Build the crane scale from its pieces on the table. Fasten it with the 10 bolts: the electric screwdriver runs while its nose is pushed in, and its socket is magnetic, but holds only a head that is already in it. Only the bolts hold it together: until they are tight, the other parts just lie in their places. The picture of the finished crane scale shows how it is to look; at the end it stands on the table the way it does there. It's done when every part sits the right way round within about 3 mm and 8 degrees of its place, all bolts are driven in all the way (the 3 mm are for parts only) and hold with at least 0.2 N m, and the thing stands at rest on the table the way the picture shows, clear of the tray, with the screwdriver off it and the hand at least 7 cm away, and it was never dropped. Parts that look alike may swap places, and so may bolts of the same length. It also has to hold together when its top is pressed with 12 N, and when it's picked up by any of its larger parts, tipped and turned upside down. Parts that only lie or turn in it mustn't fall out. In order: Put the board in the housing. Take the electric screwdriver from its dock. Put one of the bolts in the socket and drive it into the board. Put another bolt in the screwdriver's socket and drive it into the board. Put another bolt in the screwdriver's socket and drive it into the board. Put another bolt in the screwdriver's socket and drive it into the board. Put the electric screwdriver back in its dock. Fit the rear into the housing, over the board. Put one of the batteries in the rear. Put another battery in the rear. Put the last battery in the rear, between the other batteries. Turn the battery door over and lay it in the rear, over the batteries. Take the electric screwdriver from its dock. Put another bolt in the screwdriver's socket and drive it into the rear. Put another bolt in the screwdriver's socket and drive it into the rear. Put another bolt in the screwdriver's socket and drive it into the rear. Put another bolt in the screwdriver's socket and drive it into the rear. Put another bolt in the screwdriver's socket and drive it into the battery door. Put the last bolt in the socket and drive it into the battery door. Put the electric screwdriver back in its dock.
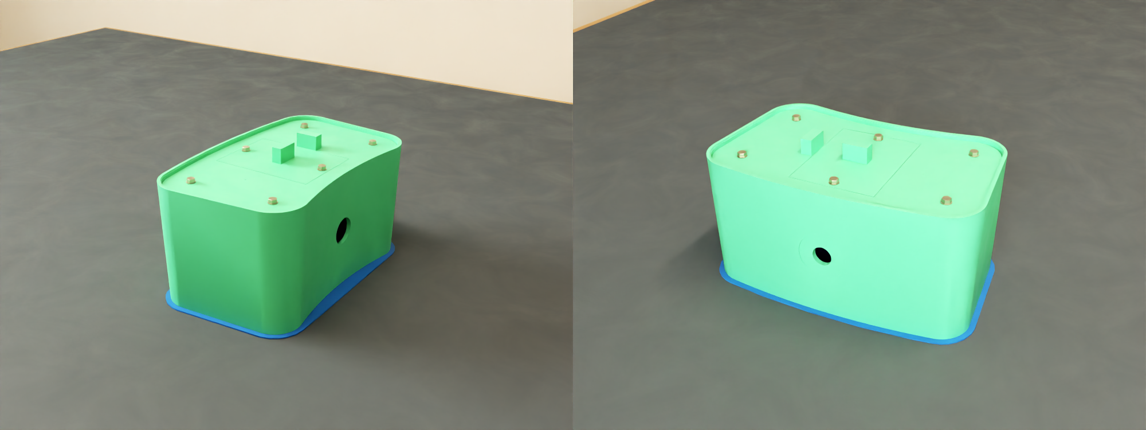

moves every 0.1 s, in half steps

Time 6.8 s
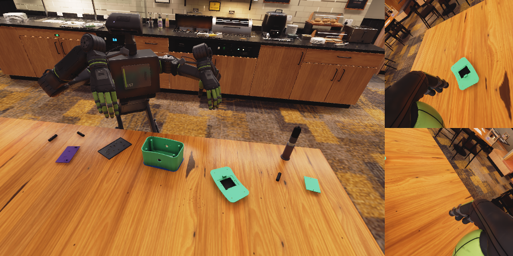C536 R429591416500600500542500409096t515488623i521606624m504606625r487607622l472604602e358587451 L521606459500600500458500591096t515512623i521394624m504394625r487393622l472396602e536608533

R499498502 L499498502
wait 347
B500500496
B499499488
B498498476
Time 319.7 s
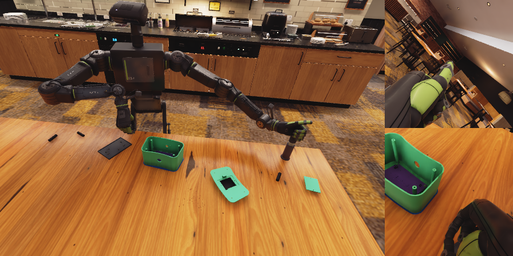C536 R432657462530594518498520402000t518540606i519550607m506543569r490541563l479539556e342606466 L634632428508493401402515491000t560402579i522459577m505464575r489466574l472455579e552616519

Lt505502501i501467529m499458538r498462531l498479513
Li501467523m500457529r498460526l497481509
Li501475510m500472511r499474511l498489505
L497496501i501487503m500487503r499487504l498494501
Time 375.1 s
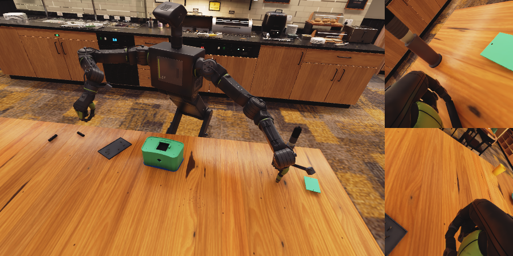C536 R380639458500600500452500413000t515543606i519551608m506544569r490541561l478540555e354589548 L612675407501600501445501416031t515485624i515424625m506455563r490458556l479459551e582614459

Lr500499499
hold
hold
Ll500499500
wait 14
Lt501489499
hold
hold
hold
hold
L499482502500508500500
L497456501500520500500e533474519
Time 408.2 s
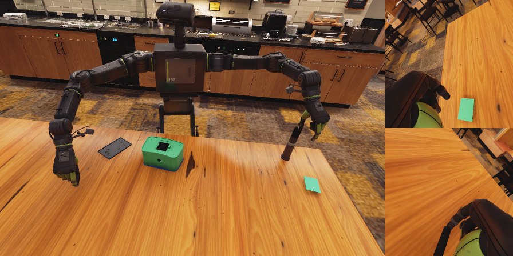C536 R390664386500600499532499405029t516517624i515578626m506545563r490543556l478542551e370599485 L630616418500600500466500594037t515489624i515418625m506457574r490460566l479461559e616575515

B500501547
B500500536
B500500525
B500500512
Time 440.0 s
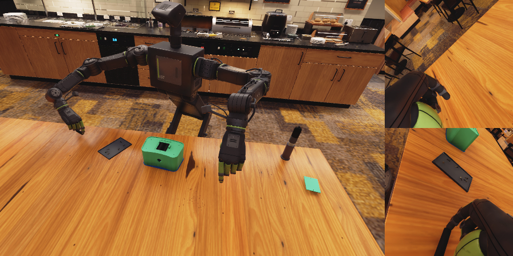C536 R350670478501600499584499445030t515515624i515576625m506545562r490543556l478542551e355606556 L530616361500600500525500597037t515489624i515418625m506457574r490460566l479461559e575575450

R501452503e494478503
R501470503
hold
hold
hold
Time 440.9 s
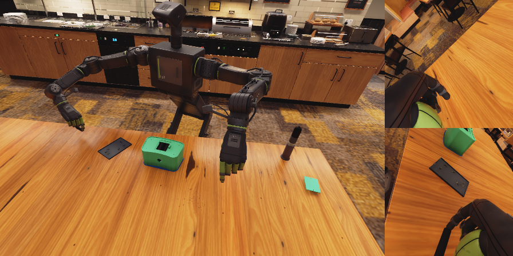C536 R352665479501600499583498445030t515515624i515576625m506545562r490543556l478542551e356603558 L532616361501600500525500597037t515489624i515418625m506457574r490460566l479461559e577575450

B485525500
Rt501511499 B480531500
B476537500
B473543501
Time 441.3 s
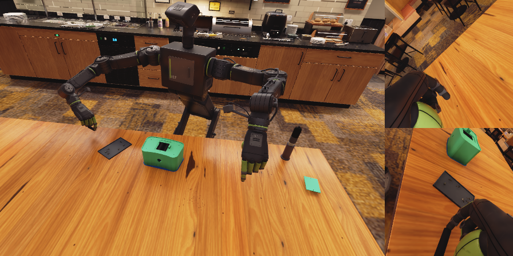C536 R367664480501600499584498445030t515515625i515576625m506545562r490543556l478542551e371603559 L548616362500600500525500597037t515489624i515418625m506457574r490460566l479461559e593575452

B470548501
Ri501490499 B468552500
B466555500
B465557500
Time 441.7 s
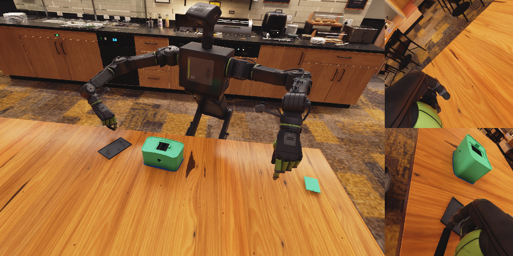C536 R397664483501600499584499445030t515515625i516576626m506545562r490543556l478542551e398603561 L578616365500600500525500597037t515489624i515418625m506457574r490460566l479461559e620575454

B464558500
B464559500
B464557501
B465555501
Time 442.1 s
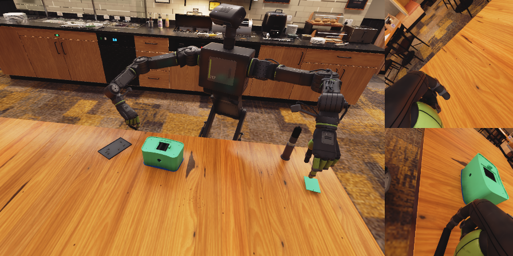C536 R428664485501600499584499445030t515515625i516576626m506545562r490543556l478542551e428603563 L609616367500600500525500597037t515489624i515418625m506457574r490460566l479461559e650575456

B468552500
B471548500
B473543500
B476538500
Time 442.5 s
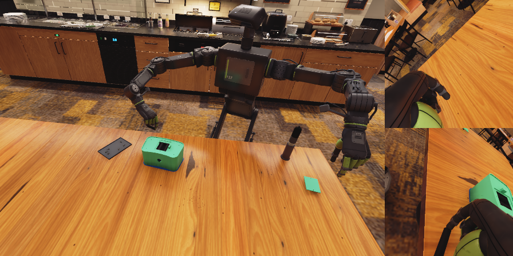C536 R452664487501600499584499445030t515515625i516576626m506545562r490543556l478542551e454603565 L633617369500600500525500597037t515489624i515418625m506457574r490460566l479461559e675575458

B480532500
B485525501
B489517500
B494509500
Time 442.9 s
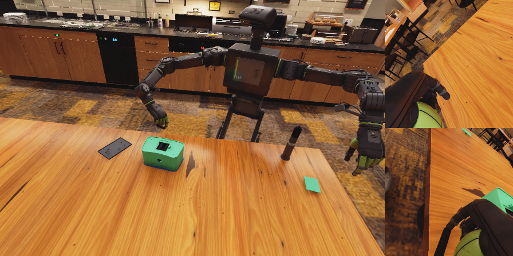C536 R464664488501600499584499445030t515515625i516576626m506545562r490543556l478542551e467603566 L645617371500600500525500597037t515489624i515418625m506457574r490460566l479461559e688575460

hold
hold
hold
hold
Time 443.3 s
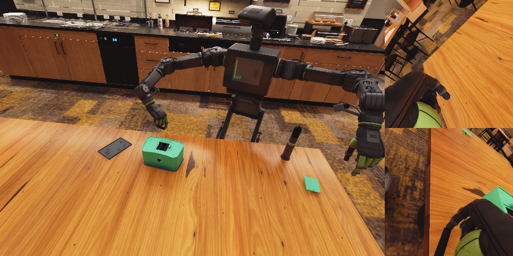C536 R463665488501600499584498445030t515515625i516576626m506545562r490543556l478542551e468603566 L644616371501600500525500597037t515489624i515418625m506457574r490460566l479461559e689575460

hold
hold
hold
hold
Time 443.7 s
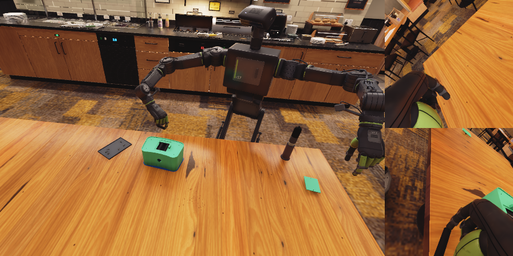C536 R464664488501600499584499445030t515515625i516576626m506545562r490543556l478542551e468603567 L645616371500600500525500597037t515489624i515418625m506457574r490460566l479461559e689575460

hold
hold
hold
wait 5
R502478492500506500500i500489498
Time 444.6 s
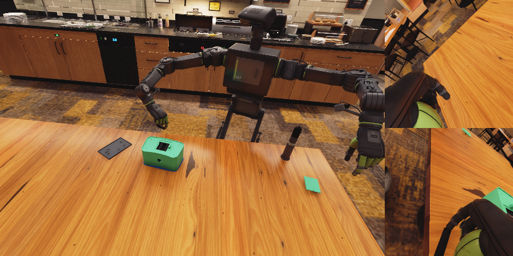C536 R464664488501600499583499445030t515515625i516576626m506545562r490543556l478542551e468603567 L645616371500600500525500597037t515489624i515418625m506457574r490460566l479461559e689575460

R504452477500516500500
R505430464502526501500
R508420456502532501500
R511428451501534503500
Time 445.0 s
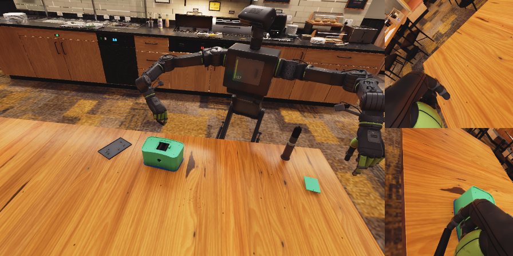C536 R465649479500600500570500429030t515515625i514576625m506545562r490543556l478542551e467599565 L645616371500600500525500597037t515489624i515418625m506457574r490460566l479461559e689575460

R513446450501534503500
R513464450500534500500
R514478448500536500500e502484473
R513488450502536501500
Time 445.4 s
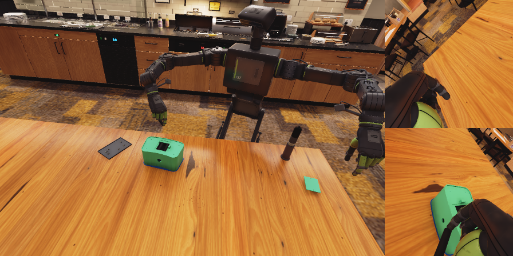C536 R468642467499600501549501413030t515515625i514576625m506545562r490543556l478542551e467595561 L645616371500600500525500597037t515489624i515418625m506457574r490460566l479461559e689575460

R512494449502536501500
R512500449502536501500
R512498449500536500500
R512498449500536500500
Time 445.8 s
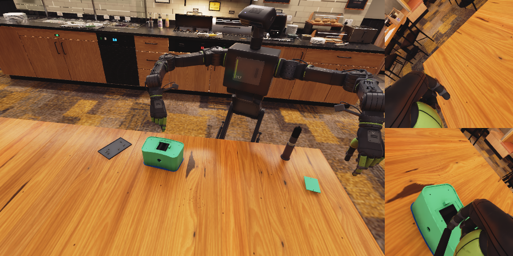C536 R470642457500600503527503404030t515515625i514576625m506545562r490543556l478542551e469594553 L645616371500600500525500597037t515489624i515418625m506457574r490460566l479461559e690575460

R511498451501536503500t500511499
R511498451501536503500
R512498449502536501500
R512498449502536501500
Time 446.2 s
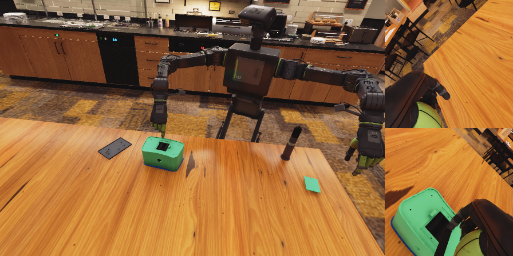C536 R473642443500600504496504400030t515515625i514576625m506545562r490543556l478542551e472593543 L645616371500600500525500597037t515489624i515418625m506457574r490460566l479461559e690575460

R511498451500536500500e525486445
R508508458500532500500 Le497502498
R508520467500524500500e522502459
R505522484502514501500
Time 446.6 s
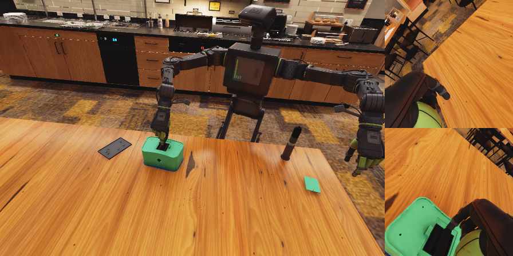C536 R475645435501600505475506403030t515515625i514576625m506545562r490543556l478542551e477592533 L645617371500600500525500597037t515489624i515418625m506457574r490460566l479461559e690575460

hold
R500502504500502500500t500511498
Ri502490498
hold
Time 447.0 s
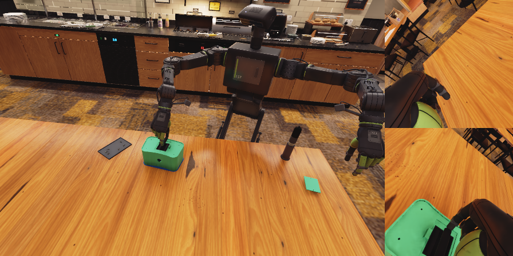C536 R475646434501600505473505404030t515515624i515576625m506545562r490543556l478542551e478592532 L645616371500600500525500597037t515489624i515418625m506457574r490460566l479461559e690575460

hold
Rt500511499i501490499
hold
hold
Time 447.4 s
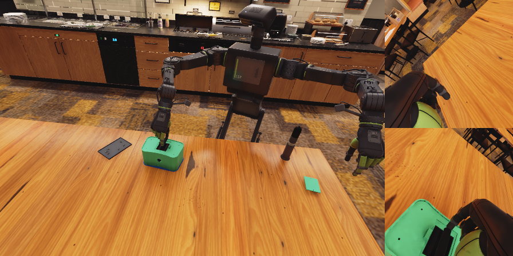C536 R475646434501600505473505404030t514515624i515576625m506545562r490543556l478542551e478592532 L645616371500600500525500597037t515489624i515418625m506457574r490460566l479461559e690575460

hold
hold
Rt501511499
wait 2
R496504502
R491512499500498500500
R487518499
R488520500
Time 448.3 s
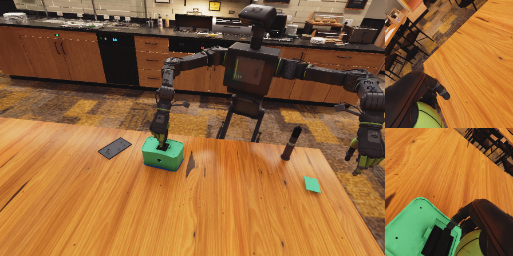C536 R474648434501600505474506404030t514515624i515576625m506545562r490543556l478542551e478593531 L645616371500600500525500597037t515489624i515418625m506457574r490460566l479461559e690575460

R492514502
hold
Rt502511499
hold
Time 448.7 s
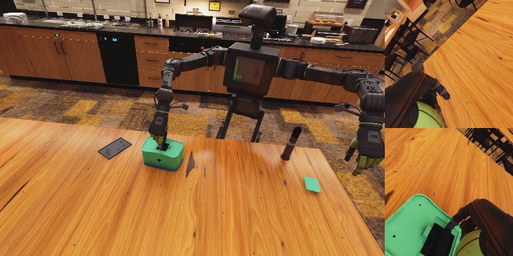C536 R472650434501600505474506404030t514515624i515576625m506545562r490543556l478542551e478594531 L645616371500600500525500597037t515489624i515418625m506457574r490460566l479461559e690575460

hold
R499500502500498500500
R501502503
R502504504
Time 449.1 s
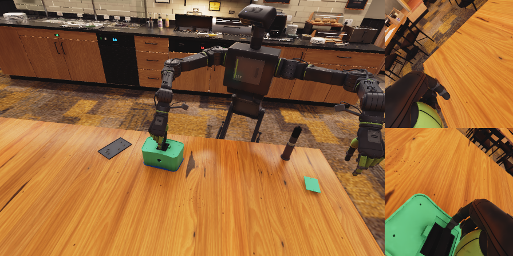C536 R472651434501600506475506403030t515515625i515576625m506545562r490543556l478542551e478594531 L645616371500600500525500597037t515489624i515418625m506457574r490460566l479461559e690575460

R501504503
R501504503t500511498
R501504503
R501506503
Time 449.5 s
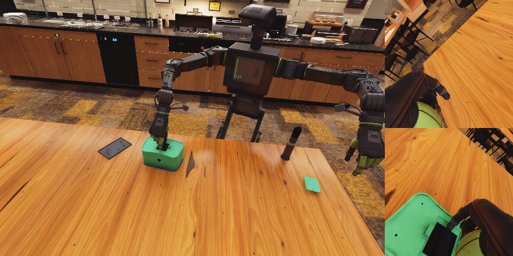C536 R473652434501600506475506403030t515516624i515576625m506545562r490543556l478542551e478595531 L645616371500600500525500597037t515489624i515418625m506457574r490460566l479461559e690575460

R499506502t500510499
R498504503
R500498504
hold
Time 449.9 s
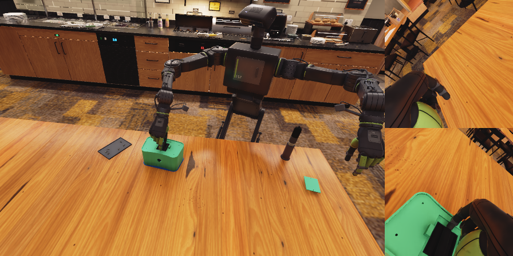C536 R473652434501600506475506403030t515515624i515576625m506545562r490543556l478542551e479595531 L645616371500600500525500597037t515489624i515418625m506457574r490460566l479461559e690575460

hold
Rt501511499
hold
hold
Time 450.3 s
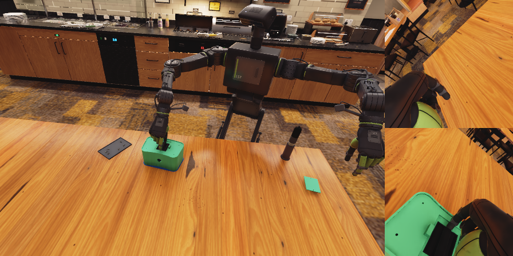C536 R473652434501600506475506403030t515516624i515576625m506545562r490543556l478542551e478595531 L645616371500600500525500597037t515489624i515418625m506457574r490460566l479461559e690575460

Rt501510499
hold
R499500502
hold
R500500500
